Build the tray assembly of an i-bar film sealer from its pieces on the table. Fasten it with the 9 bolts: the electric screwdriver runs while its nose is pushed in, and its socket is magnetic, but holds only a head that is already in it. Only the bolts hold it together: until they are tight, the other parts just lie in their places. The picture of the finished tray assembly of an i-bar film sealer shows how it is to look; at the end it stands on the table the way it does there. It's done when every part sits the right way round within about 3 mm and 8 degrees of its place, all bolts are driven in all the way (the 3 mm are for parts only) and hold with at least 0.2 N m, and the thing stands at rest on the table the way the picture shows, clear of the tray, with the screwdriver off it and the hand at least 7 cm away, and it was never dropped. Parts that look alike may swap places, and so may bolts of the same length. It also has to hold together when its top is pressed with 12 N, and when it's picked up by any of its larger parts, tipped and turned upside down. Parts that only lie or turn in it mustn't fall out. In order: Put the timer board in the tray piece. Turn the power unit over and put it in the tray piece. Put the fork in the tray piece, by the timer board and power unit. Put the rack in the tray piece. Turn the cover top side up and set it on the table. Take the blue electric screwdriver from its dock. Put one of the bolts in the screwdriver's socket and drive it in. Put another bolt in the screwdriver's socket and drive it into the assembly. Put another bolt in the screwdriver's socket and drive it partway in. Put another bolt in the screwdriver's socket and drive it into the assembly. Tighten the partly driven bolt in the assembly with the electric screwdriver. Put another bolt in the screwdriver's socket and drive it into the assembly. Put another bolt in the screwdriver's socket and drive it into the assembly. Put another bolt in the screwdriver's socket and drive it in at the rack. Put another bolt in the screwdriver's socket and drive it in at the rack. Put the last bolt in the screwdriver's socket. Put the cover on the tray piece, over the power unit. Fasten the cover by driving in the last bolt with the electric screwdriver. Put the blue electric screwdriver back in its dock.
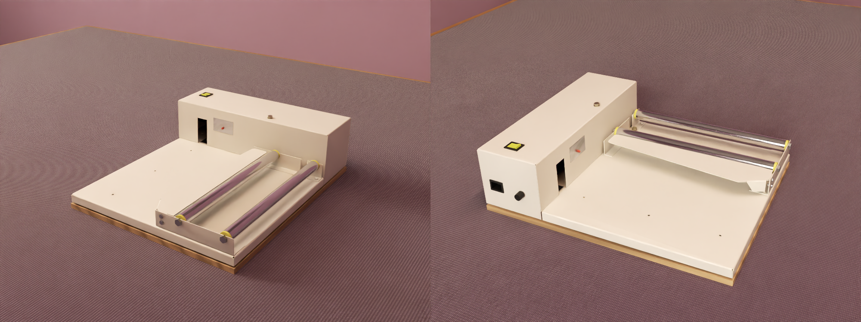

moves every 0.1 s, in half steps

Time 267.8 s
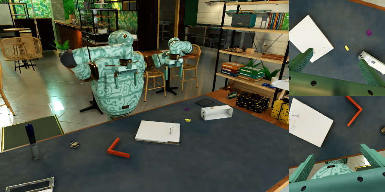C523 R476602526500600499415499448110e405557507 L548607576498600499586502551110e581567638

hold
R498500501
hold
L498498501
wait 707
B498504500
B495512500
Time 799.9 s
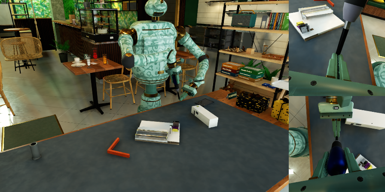C523 R557619595526596514570491429035e476572559 L566656599429555456448501585002e629598686

R499500503500498500500e501510502 L498496501
R499500503506518504500
R499500503505514502500
R501500502
hold
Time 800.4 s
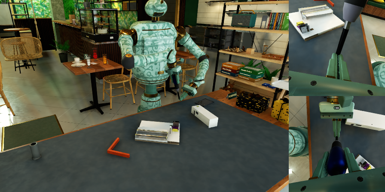C523 R557619595526596514568492427035e476573559 L566656599429555456448501585002e630599686

hold
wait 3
L501500502
L501506502
L501506502
L501504502
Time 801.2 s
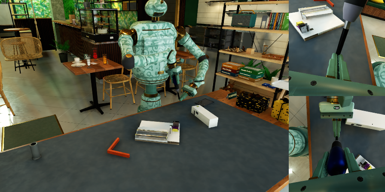C523 R557620596525596514568493427035e476573559 L566657599429554455448501585002e629599686

hold
hold
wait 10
L501504502501500497515
L501504502501500497510
L500500500
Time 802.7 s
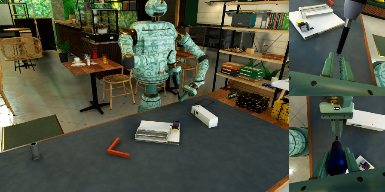C523 R557619596526596514568493427035e476573559 L566657600429555455448502585012e629599686

L500498500500500500500
hold
hold
L498500501
hold
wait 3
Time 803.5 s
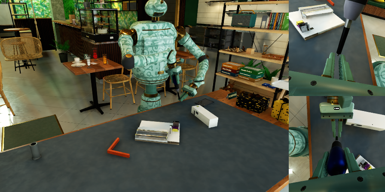C523 R557619596526596514568493427035e476573559 L566657600429555455448502585012e629599686

hold
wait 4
R498496501
R497490499 L501500502
R496484495500502500500 L504500503496502497500
R495480489 L511504508490510489500
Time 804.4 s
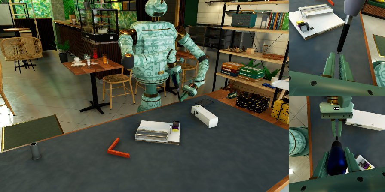C523 R557618595526596514567493426035e476572558 L566657600429555455448503585012e629599687

R494482478499506503500 L519508513483520477500
R494490461499514507500 L531510518475530466500
R495502443500520509500 L542514527468540456500
R498514426501526511500 L548516530463548451500
R497522415500530513500 L550518531462556447500
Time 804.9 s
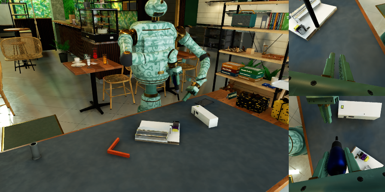C523 R556617585522597511559496419035e474568557 L574660605436565460476533591012e633595690

R497526410498532514500 L550520531464560448500
R498526408496534515500 L554522534467562449500
R499528405496534515500 L557520535470564450500
R500528402495534513500 L558518534472568451500
R500526402494534512500 L558518532476570454500
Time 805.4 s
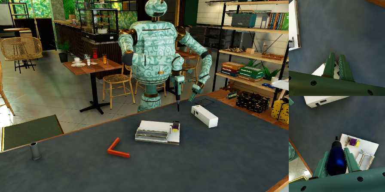C523 R556626557509599505529502404035e477567557 L590667615452582471554555564012e636590693

R499526410494532512500 L556518533478572455500
R498532421494530512500 L555518536481574456500
R497536437494524510500 L555518536485578459500e511480499
R498536454494518505500 L554518534488580461500
R500530471495510503500 L556518533492580464500
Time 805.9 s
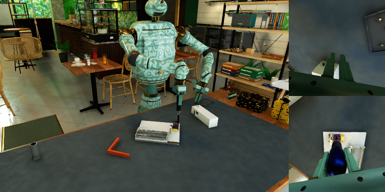C523 R556635538500600499504499400035e486569559 L606672624470594484595530500012e639586694

R500520487498504501500 L555518536494580465500
R501508497 L554516534498578468500
R500502500 L550518534501578471500
R500498500498500501500 L544518528504568476500
L535520523504554480500
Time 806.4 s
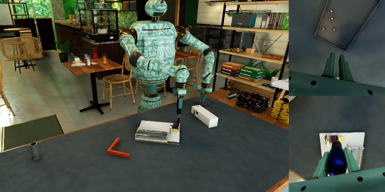C523 R556638535500600498502498400035e488570560 L621677633490599497576506436012e640584694

L525518515503536488500
L513514509503520492500
L504508505
L501504502499502498500
hold
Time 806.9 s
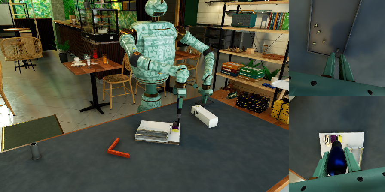C523 R556638535500600498502498400035e488570560 L625681635496600500563502423012e640585694

hold
L498498501
hold
hold
hold
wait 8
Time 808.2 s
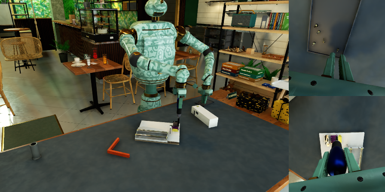C523 R556638535500600498502498400035e488570560 L625681635496600499563502423012e640585694

hold
hold
hold
hold
hold
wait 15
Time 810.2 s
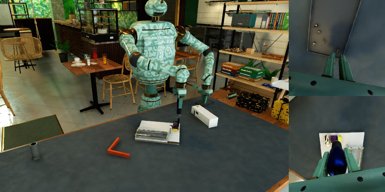C523 R556638535500600498502498400035e488570560 L625681635496600499563502423012e640585694

hold
hold
hold
hold
hold
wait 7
